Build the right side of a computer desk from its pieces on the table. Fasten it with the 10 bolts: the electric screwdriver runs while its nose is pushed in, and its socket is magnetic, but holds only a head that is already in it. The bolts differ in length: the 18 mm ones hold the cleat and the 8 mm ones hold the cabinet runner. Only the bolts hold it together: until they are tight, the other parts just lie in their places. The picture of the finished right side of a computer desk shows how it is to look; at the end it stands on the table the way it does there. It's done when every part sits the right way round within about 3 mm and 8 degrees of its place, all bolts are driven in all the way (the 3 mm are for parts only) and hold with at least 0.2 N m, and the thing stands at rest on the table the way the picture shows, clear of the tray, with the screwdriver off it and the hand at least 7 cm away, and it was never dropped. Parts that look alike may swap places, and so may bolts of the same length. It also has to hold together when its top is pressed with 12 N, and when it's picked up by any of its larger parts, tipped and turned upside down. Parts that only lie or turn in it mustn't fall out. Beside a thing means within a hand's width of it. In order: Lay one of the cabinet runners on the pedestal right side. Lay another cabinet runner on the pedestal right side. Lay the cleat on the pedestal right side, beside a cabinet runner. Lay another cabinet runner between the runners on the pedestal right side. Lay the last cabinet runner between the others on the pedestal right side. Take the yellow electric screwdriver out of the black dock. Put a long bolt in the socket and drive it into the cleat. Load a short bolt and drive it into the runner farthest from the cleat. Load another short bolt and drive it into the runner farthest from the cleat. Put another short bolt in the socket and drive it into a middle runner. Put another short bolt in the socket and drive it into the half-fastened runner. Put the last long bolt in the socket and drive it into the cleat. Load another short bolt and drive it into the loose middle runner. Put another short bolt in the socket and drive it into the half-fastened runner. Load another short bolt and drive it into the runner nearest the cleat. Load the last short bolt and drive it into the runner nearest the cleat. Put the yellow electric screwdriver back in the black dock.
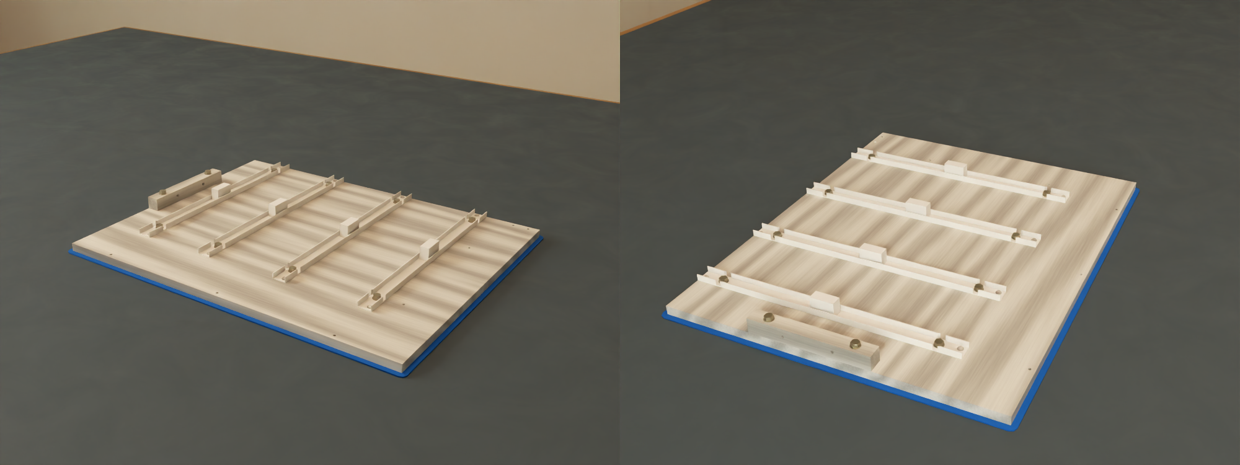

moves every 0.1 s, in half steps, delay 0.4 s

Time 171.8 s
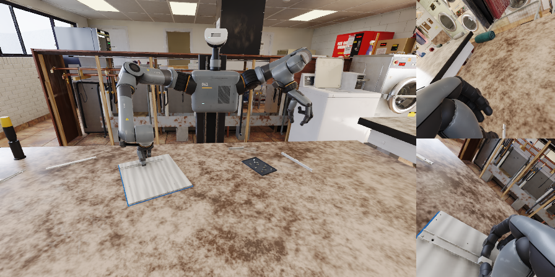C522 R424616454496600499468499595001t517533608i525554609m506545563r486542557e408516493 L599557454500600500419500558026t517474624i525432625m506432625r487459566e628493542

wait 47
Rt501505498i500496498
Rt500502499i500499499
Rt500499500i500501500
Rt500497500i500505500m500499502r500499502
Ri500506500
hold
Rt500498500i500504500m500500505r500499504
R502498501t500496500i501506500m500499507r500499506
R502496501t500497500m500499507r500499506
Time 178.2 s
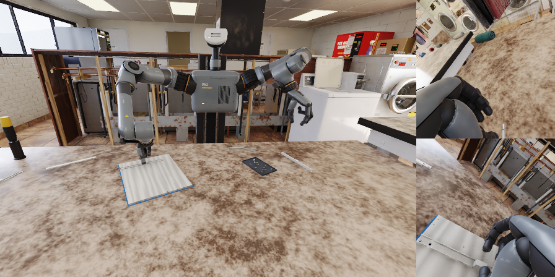C522 R424611455496600499468499595011t517527608i526565609m506544574r487540566e407514495 L599557454500600500419500558026t517474624i525432625m506432625r487459566e628493542

R500482500
hold
R500500500
hold
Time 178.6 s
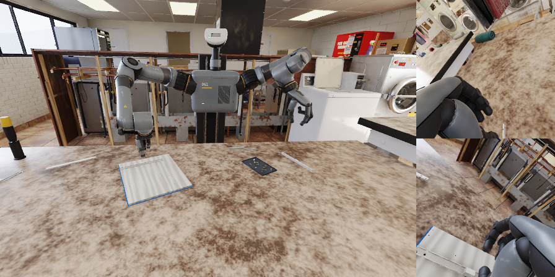C522 R424602455496600499468499595011t517527608i526565609m506544575r487540566e405511498 L599557454500600500419500558026t517474624i525432625m506432625r487459566e628493542

hold
hold
hold
hold
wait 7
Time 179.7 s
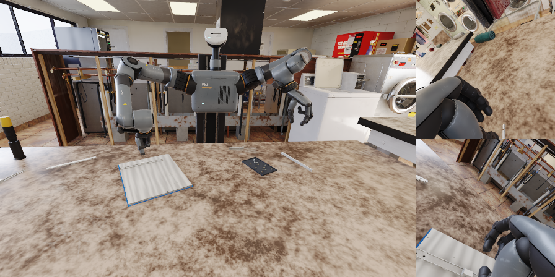C522 R424601454496600500468499595011t517527608i526565609m506544575r487540566e405510499 L599557454500600500419500558026t517474624i525432625m506432625r487459566e628493542

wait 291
L504504502500496500500
L512516503500486500500
L524534505500472500500
L536556509500456500500e489498472
L545570508500446500500
L547576508500442500500e493518454
L547580509501440498500
L548580512501438498500
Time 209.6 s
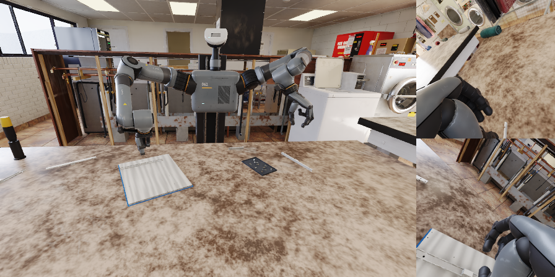C522 R424601455496600499468499595011t517527608i526565609m506544575r487540566e405510499 L602561455500600500413500549026t517474624i525432625m506432625r487459566e627493540

L546578511500440500500
L541576511498448499500
L533576509500458500500
L523574507500472500500
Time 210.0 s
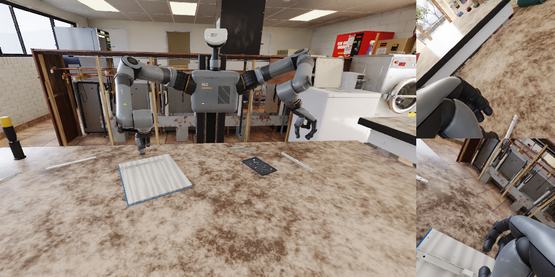C522 R424601454496600499468499595011t517527608i526565609m506544575r487540566e405510499 L613580457500600501400500501026t517474624i525432625m506432625r487459566e625497528

L513566504500484500500
L505548503
L501528503
L499512502
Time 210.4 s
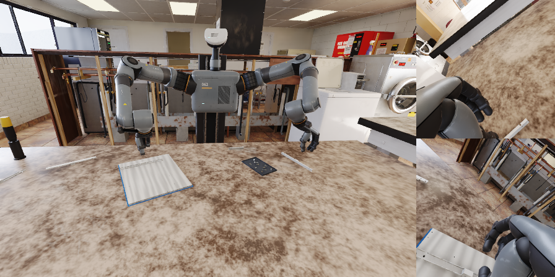C522 R424601455496600499468499595011t517527608i526565609m506544575r487540566e405510499 L622597460500600501406500465026t517474624i525432625m506432625r487459566e623504520

hold
hold
hold
hold
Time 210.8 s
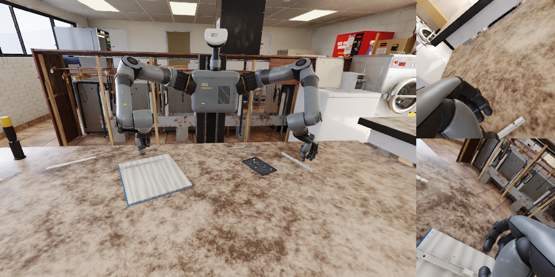C522 R424601454496600500468499595011t517527608i526565609m506544575r487540566e405510499 L623607460500600501408500461026t517474624i525432625m506432625r487459566e623508517

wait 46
L498502499
L497512496
L496520494497502501500
L499524493
L499524493499502502500
L500520496
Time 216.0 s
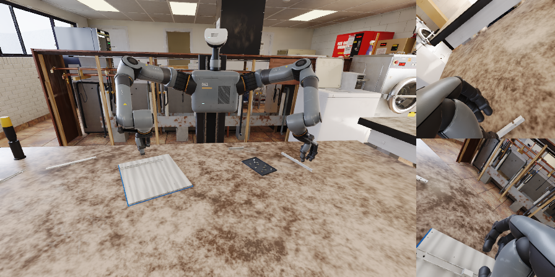C522 R424601455496600500468499595011t517527608i526565609m506544575r487540566e405510499 L623607460500600501408500461026t517474624i525432625m506432625r487459566e623508516

L501514498
hold
L500502500
hold
